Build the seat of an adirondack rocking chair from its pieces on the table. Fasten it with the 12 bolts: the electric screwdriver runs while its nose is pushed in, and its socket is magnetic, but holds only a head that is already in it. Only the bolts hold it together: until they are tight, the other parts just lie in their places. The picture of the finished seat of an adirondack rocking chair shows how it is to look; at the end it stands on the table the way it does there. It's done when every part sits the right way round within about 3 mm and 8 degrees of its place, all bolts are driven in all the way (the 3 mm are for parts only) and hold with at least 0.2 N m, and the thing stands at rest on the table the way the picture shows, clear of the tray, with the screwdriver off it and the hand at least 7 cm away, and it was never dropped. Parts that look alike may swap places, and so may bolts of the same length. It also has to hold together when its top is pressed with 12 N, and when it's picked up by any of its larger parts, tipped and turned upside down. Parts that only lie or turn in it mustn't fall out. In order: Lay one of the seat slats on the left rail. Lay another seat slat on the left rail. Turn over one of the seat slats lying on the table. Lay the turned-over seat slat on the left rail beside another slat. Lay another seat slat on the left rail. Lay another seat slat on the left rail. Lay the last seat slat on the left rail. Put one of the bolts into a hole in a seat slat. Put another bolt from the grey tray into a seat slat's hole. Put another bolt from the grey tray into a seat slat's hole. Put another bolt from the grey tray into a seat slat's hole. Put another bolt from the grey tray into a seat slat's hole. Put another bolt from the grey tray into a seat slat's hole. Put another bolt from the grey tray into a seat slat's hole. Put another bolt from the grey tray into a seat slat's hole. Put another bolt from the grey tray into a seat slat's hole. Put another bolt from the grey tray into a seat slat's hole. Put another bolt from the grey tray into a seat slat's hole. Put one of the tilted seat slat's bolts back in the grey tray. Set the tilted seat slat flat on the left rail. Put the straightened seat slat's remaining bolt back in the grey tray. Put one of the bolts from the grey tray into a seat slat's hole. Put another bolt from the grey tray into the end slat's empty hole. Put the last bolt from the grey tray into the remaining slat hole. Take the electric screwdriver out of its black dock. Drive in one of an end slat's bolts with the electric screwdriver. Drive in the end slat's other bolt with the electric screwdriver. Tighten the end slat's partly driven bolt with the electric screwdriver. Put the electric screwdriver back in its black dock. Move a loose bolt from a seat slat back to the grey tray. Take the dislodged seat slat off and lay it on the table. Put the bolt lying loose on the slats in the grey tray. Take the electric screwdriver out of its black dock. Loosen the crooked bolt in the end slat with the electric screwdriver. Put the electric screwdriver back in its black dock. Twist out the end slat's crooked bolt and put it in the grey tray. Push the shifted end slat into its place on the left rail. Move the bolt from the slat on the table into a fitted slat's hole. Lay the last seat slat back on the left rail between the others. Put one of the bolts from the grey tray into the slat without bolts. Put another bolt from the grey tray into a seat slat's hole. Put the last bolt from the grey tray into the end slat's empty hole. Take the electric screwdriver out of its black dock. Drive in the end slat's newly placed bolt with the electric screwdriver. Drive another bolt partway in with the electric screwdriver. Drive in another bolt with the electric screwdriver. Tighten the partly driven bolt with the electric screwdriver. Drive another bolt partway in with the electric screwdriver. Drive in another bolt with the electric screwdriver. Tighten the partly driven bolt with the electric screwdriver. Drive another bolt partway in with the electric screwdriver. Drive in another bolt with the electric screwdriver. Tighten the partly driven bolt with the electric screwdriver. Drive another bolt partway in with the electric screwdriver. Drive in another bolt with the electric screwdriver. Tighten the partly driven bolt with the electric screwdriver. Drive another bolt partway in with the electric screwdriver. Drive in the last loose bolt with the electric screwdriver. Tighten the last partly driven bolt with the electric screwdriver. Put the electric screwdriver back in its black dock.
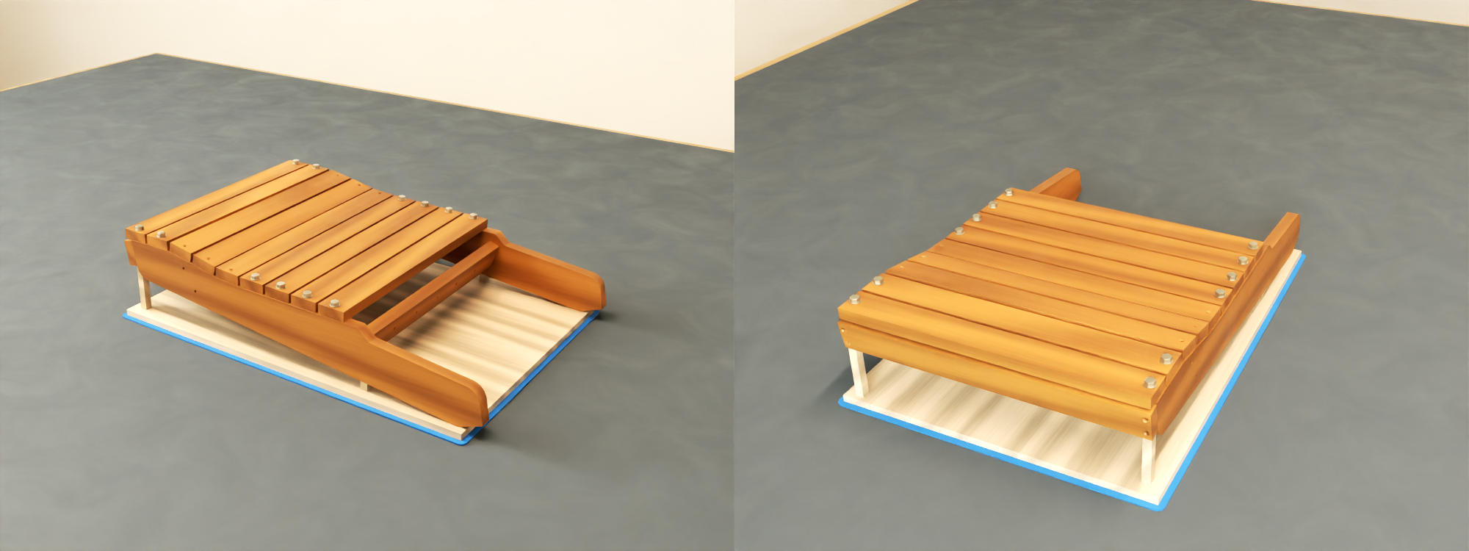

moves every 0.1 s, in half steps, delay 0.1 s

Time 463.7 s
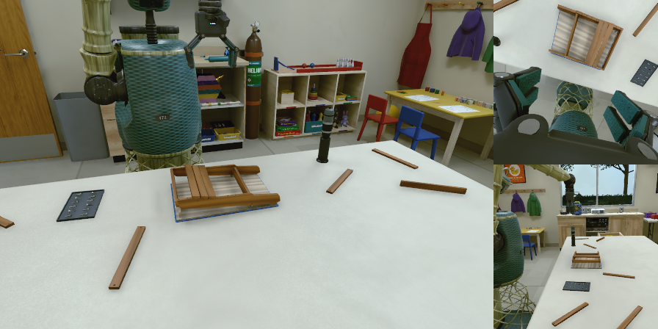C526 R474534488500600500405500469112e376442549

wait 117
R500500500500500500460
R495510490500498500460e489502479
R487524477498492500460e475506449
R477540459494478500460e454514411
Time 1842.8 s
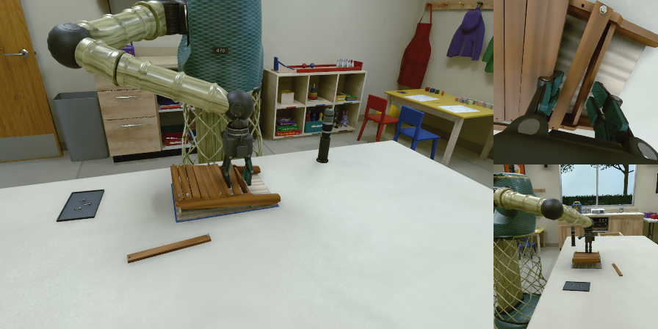C526 R494613460499600500596501528052e380520475

hold
hold
hold
hold
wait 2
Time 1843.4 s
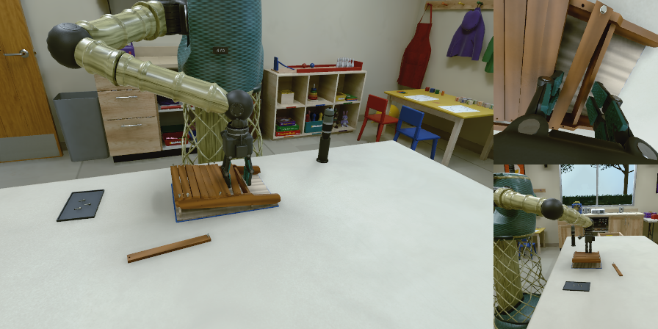C526 R494613460499600500596501528052e380520475

hold
hold
hold
hold
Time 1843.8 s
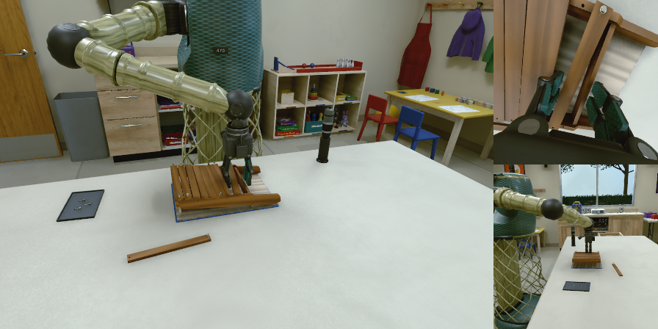C526 R494613460499600500596501528052e380520475

hold
hold
hold
hold
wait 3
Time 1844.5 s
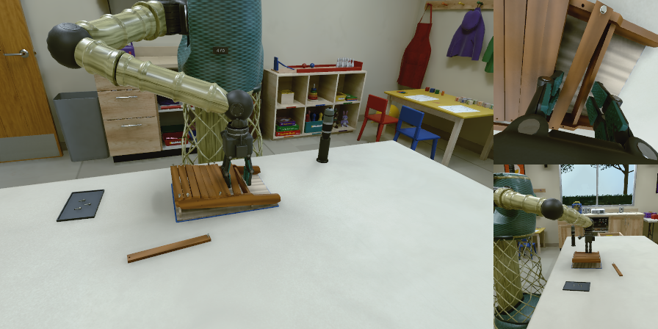C526 R494613460499600500596501528052e380520475

hold
hold
hold
hold
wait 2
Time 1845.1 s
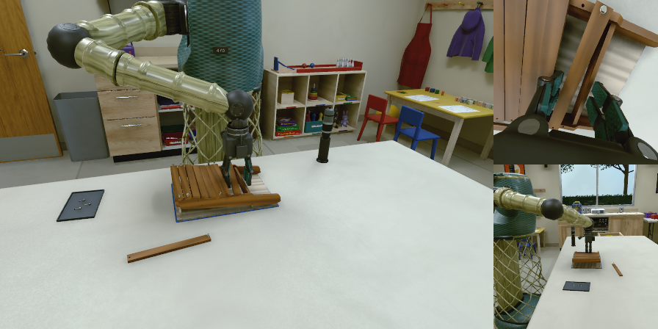C526 R494613460499600500596501528052e380520475

hold
hold
hold
hold
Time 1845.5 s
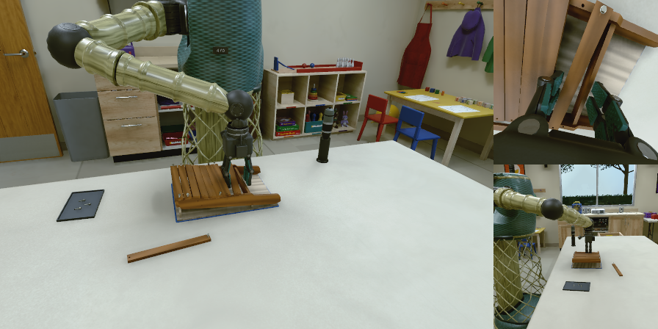C526 R494613460499600500596501528052e380520475

hold
hold
hold
hold
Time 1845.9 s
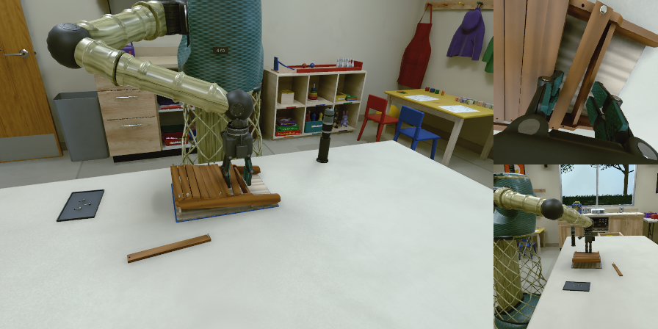C526 R494613460499600500596501528052e380520475

hold
hold
hold
hold
hold
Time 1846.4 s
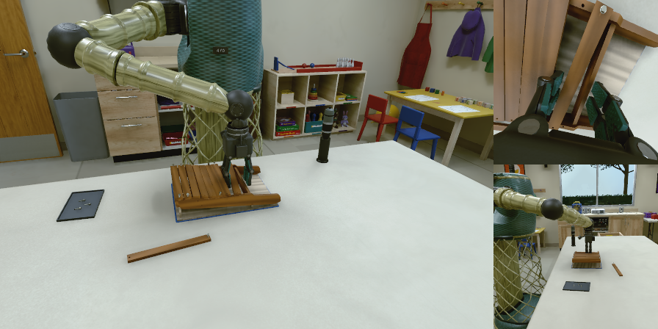C526 R494613460499600500596501528052e380520475

hold
hold
hold
hold
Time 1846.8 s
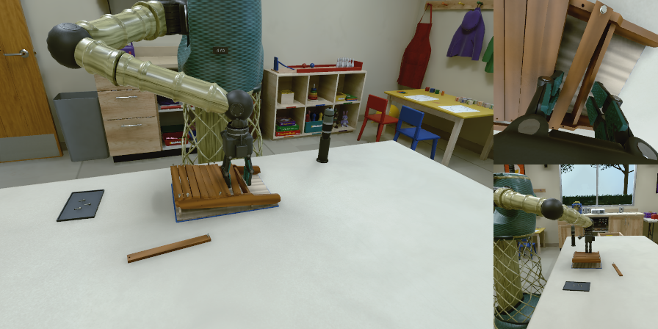C526 R494613460499600500596501528052e380520475

hold
hold
hold
hold
hold
R500502500
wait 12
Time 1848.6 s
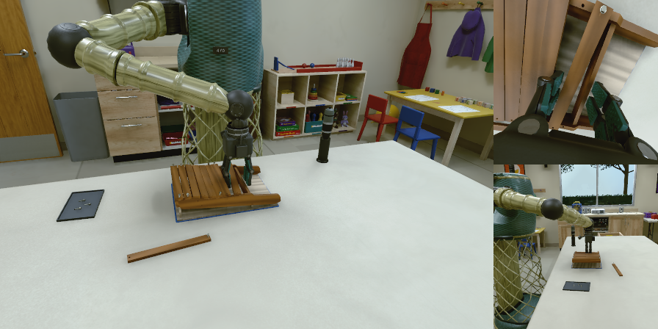C526 R494613460499600500596501528052e380520475

hold
hold
hold
hold
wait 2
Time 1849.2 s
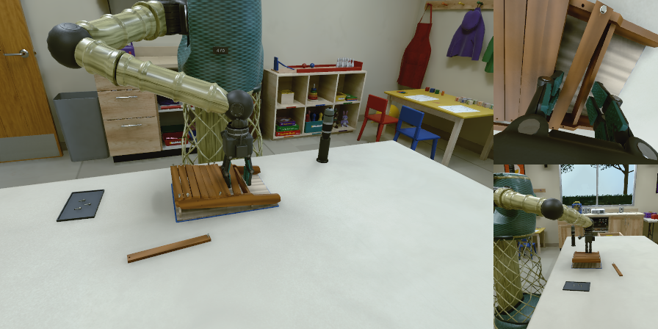C526 R494613460499600500596501528052e380520475

hold
hold
hold
hold
hold
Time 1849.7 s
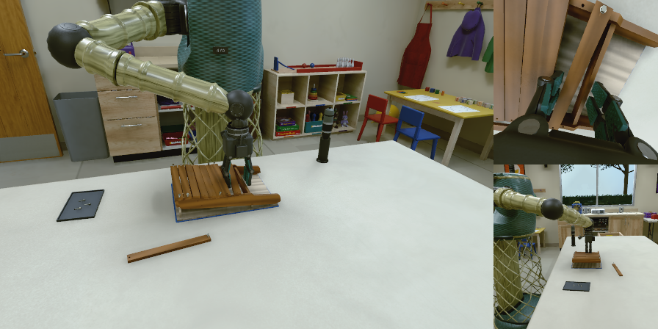C526 R494613460499600500596501528052e380520475

hold
hold
hold
hold
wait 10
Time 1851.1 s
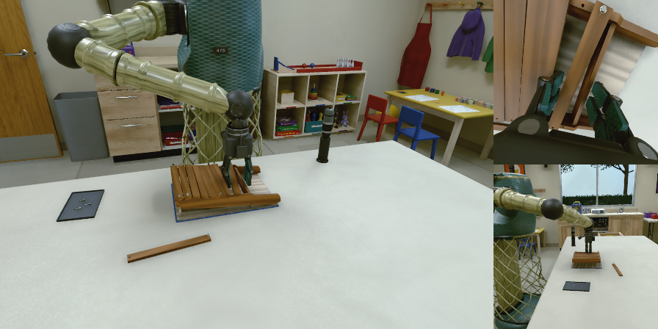C526 R494613460499600500596501528052e380520475

hold
hold
hold
hold
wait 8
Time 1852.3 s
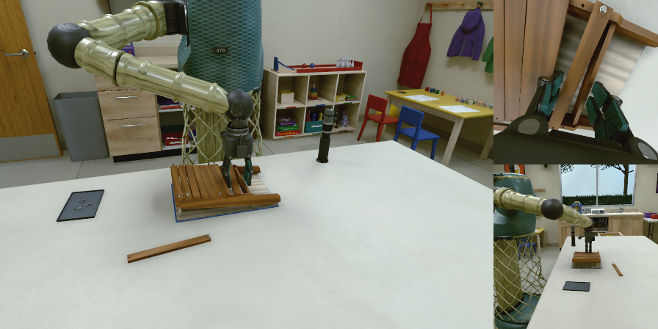C526 R494613460499600500596501528052e380520475

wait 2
R498498500
R498492500
R500488500
R502484500
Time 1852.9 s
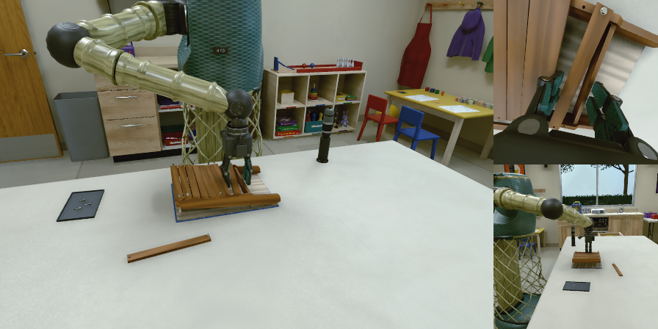C526 R494612460499600500596501528052e380519475

R502482502
R502482502500500500503
R502488502498500508500
R504496502497500516500
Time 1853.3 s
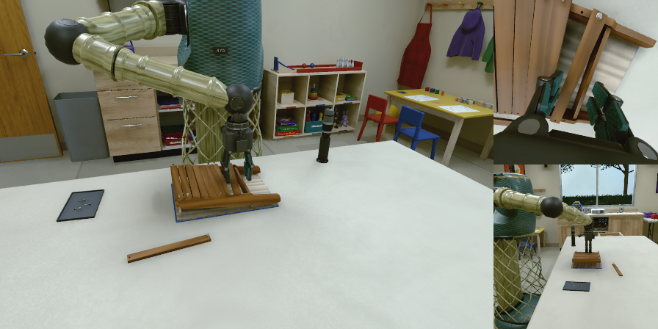C526 R494608460499600499596501528056e379517475

R506500504495500520500
R506502506495500518500
R502502502497500510500
R502502500498500504500
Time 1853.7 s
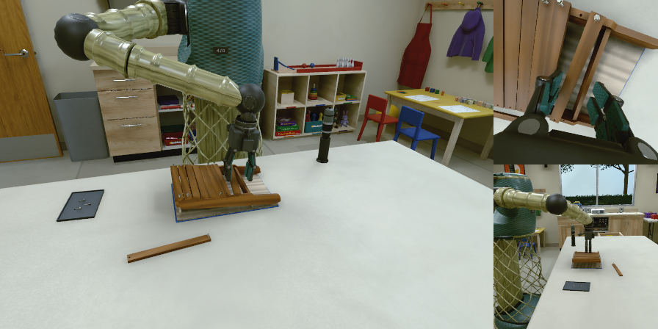C526 R495609461486599496595514528055e388514472

R500504500
R500504500
hold
hold
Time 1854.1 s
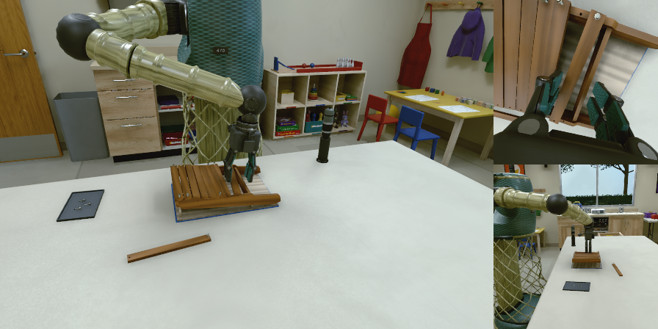C526 R495609461485599496595515528055e389514472

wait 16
R500502500
hold
R500504500
R500504500
hold
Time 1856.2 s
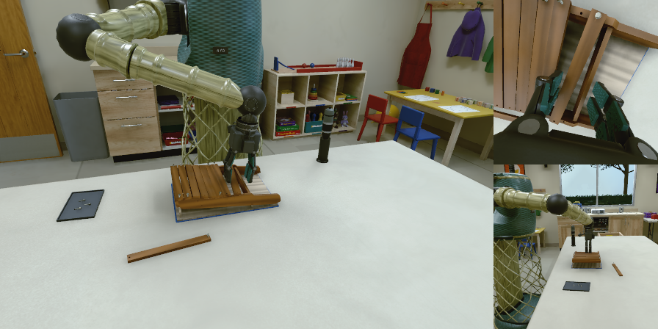C526 R495610461485599496595515528055e389514472

R500502502
R500504500
R498504500
R498504500
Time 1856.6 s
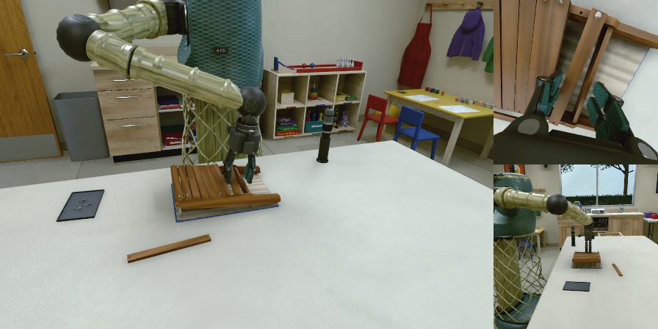C526 R495610461485599496595515528055e390515472

R500506500
R500506500
R500506500
R500506500
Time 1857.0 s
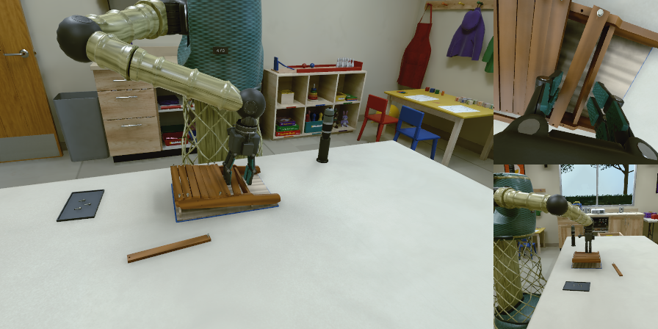C526 R494612461485599496595515528055e389515472

R500506500
R500504502
R500504502
hold
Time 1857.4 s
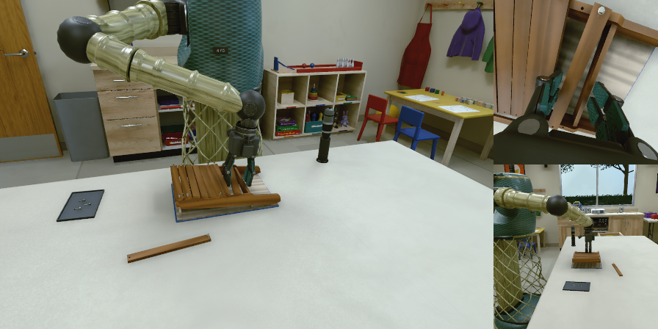C526 R494613460485599496595515528055e390516472

R500502500
hold
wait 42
R500500500500500500490
hold
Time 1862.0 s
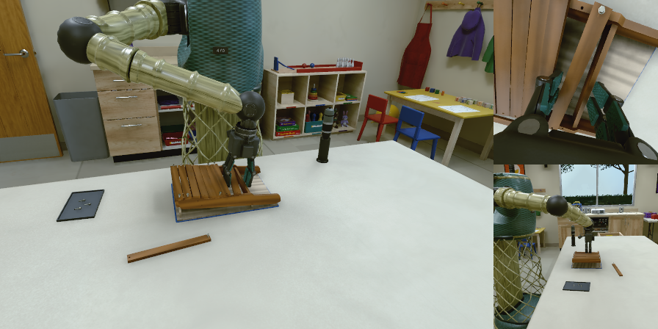C526 R494613461485599496595515528055e390516472

hold
hold
hold
hold
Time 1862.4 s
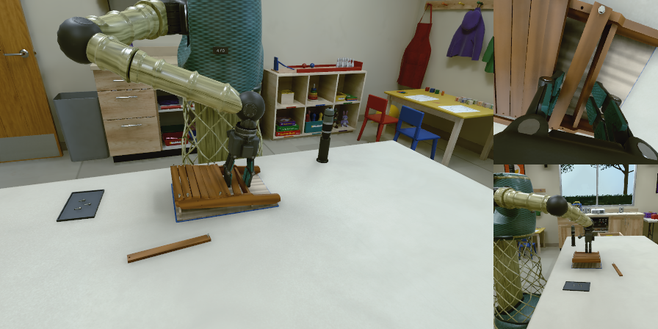C526 R494613461485599496595515528050e389516472

R500500500500500500505
hold
hold
hold
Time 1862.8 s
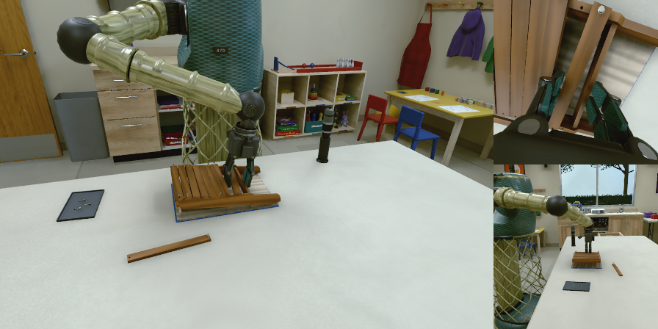C526 R494613461486599496595515528050e389516472

hold
hold
hold
hold
hold
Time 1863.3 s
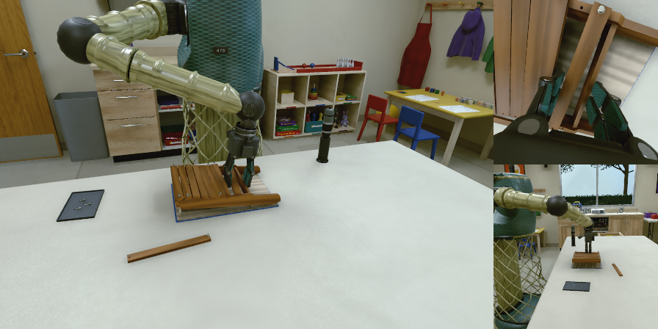C526 R494613461486599496595515528050e389516472

hold
hold
hold
hold
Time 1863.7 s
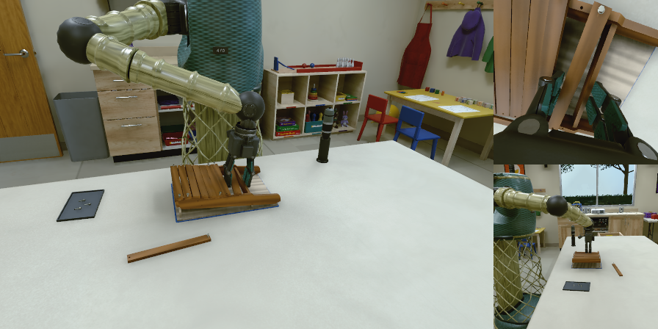C526 R494613461486599496595515528050e389516472

hold
hold
hold
hold
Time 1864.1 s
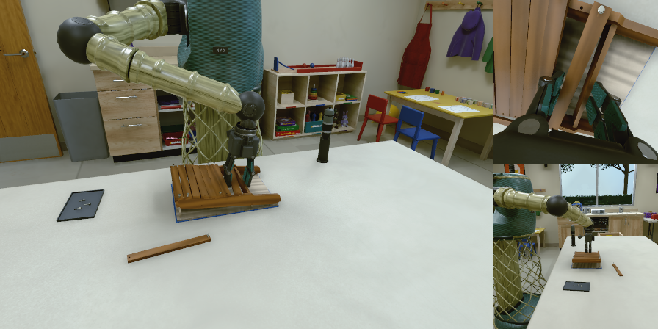C526 R494613461486599496595515528050e389516472

hold
hold
hold
hold
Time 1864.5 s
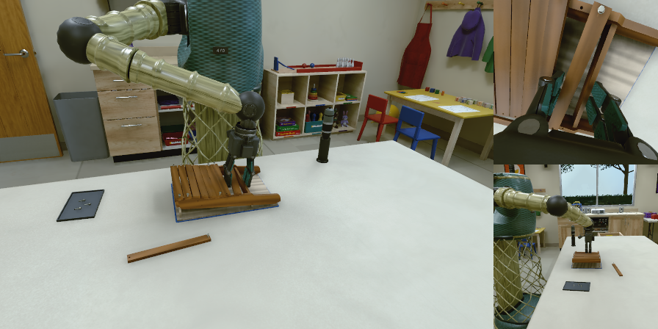C526 R494613461486599496595515528050e389516472

hold
hold
hold
hold
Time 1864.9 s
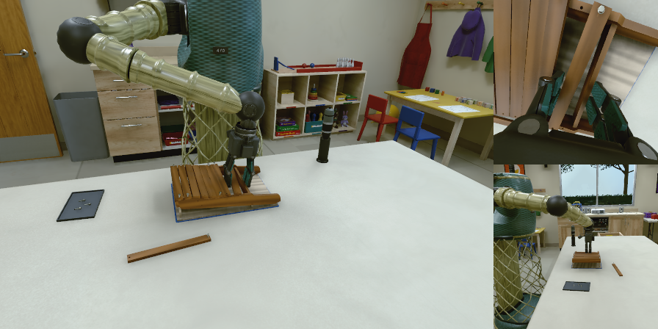C526 R494613461486599496595515528050e389516472

hold
hold
hold
hold
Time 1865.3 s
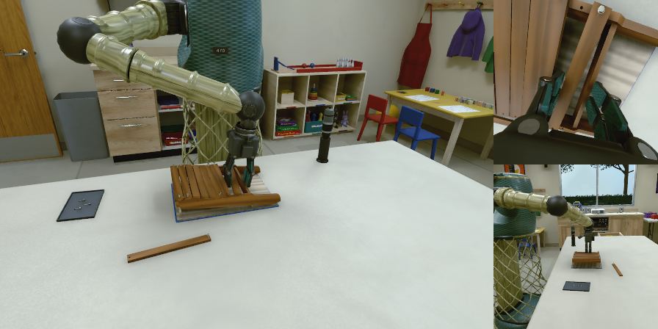C526 R494613461486599496595515528050e389516472

hold
hold
hold
hold
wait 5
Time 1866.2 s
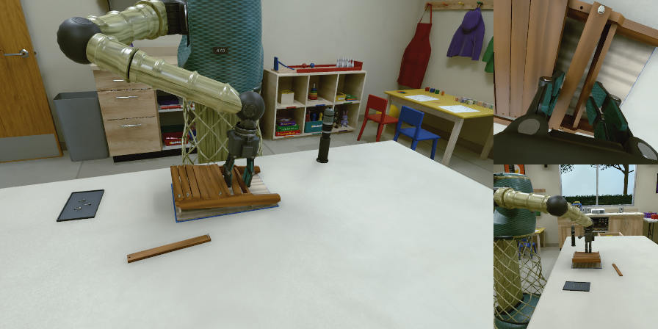C526 R494613461486599496595515528050e389516472

hold
hold
hold
hold
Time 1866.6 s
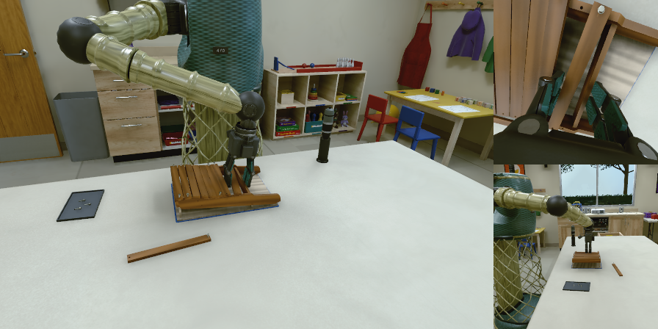C526 R494613461486599496595515528050e389516472

hold
hold
hold
hold
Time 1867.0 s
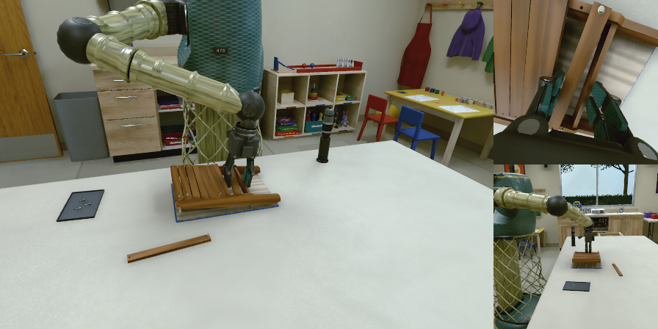C526 R494613461486599496595515528050e389516472

hold
hold
hold
hold
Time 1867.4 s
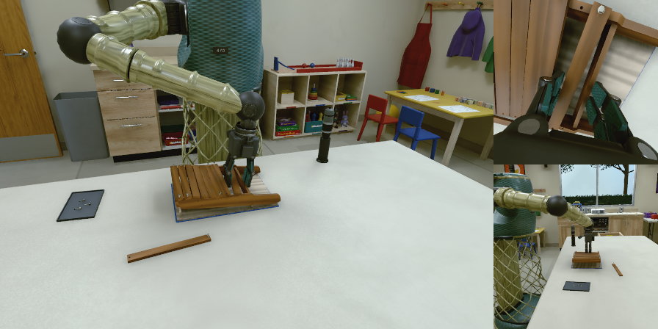C526 R494613461486599496595515528050e389516472

R502500500
R502500502
R504500502
hold
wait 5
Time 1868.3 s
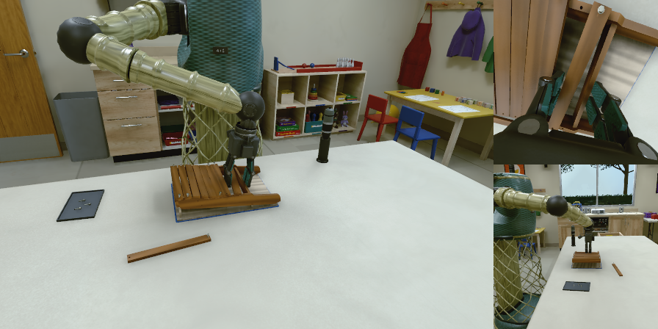C526 R494613461486599496595515527050e389516472

hold
hold
hold
hold
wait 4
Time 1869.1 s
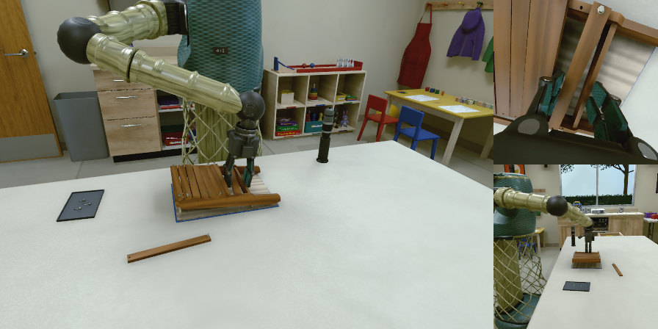C526 R494613461486599496595515527050e389516472

hold
hold
hold
hold
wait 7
